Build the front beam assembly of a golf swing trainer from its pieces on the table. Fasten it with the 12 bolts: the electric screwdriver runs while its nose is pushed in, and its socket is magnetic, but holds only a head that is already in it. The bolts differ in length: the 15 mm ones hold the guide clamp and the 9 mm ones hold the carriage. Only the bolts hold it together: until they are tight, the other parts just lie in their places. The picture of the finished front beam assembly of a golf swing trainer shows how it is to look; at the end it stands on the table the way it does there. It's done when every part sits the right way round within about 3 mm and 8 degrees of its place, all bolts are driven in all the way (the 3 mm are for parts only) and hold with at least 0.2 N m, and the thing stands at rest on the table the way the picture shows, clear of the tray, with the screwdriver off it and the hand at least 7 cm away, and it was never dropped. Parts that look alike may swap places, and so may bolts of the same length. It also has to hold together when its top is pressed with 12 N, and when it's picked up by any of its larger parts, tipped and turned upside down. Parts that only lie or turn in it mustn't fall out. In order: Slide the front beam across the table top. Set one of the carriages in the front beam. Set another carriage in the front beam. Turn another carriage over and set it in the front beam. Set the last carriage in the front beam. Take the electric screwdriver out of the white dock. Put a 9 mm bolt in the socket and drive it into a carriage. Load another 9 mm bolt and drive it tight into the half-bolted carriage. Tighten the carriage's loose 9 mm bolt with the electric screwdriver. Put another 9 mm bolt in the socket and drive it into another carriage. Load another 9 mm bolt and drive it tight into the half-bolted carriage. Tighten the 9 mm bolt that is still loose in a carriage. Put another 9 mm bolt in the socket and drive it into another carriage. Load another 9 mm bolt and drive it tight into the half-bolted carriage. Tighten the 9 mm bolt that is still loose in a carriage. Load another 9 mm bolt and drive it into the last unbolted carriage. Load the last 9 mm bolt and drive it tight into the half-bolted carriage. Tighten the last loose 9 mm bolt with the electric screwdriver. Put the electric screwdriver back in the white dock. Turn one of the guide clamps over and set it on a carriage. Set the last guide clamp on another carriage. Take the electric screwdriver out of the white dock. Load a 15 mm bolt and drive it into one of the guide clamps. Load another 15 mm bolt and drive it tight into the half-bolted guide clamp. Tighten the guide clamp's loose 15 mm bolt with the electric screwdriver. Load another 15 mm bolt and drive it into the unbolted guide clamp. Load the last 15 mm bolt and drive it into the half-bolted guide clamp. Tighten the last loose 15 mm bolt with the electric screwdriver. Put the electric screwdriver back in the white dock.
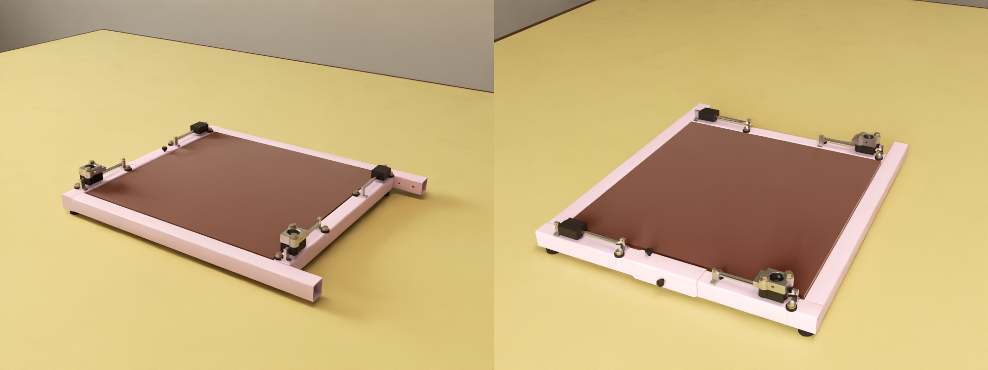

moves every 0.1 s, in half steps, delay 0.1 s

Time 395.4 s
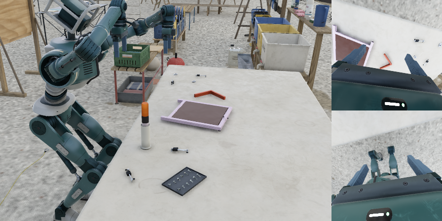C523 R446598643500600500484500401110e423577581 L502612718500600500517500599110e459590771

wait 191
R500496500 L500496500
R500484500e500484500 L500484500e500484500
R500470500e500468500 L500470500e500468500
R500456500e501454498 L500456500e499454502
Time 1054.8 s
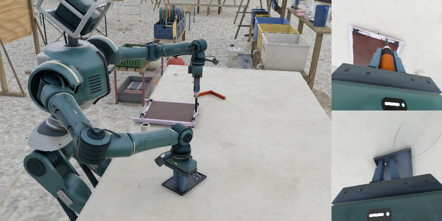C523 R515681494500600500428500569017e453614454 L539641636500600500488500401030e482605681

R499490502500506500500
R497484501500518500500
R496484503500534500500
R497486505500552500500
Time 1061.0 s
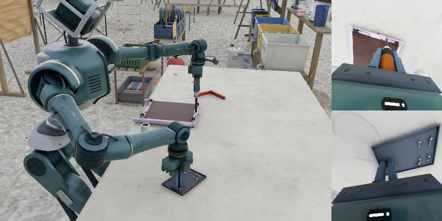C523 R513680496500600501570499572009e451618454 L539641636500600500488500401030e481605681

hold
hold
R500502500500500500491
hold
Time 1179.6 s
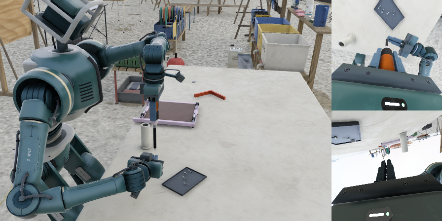C523 R492656507523524594403500524003e407646433 L492618508500600501484500401030e492571583

R494460474 L498492499
R494440481
R495430488
R497430494
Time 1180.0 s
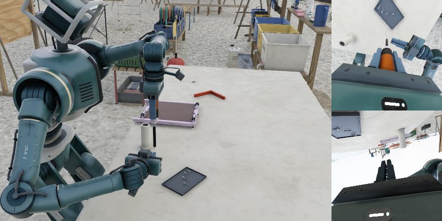C523 R490646502522524594403500523003e406640429 L492617508500600500484500401030e492571582

R499446497
R501466498
R500484500
hold
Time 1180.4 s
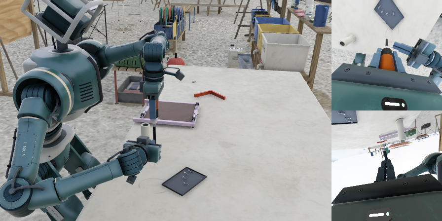C523 R490636501522524594403500523003e408637426 L492617508500600500484500401030e492571582

hold
hold
hold
hold
hold
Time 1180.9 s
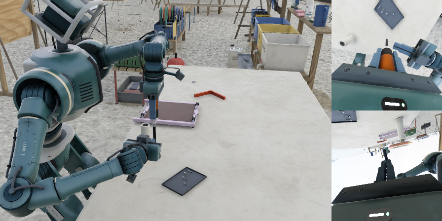C523 R490636501522524594403500523003e408637426 L492617508500600500484500401030e492571582

hold
B500501500
B500504500
B500508500
B500512500
B500515500
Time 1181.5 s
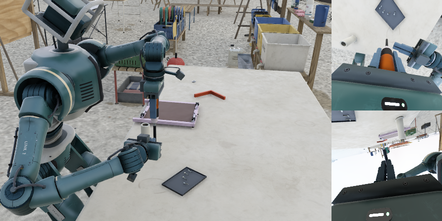C523 R490636504522524594403500523003e408637429 L493617511500600501484501401030e492571585

B500518500
B500521500
B500524500
B500526500
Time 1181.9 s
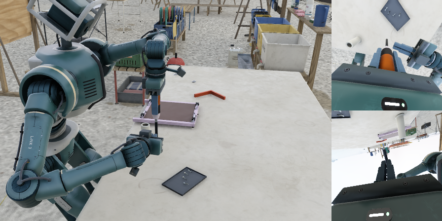C523 R492636513522524594403500523003e409637438 L494617520500600501484500401030e494571594

B500529500
B500531500
B500533500
B500535500
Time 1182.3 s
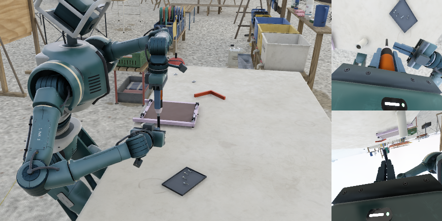C523 R494636526522524594403500523003e411637451 L496617533500600501484500401030e496571607

B500537499
B500537499
B500538500
L500498500 B500539500
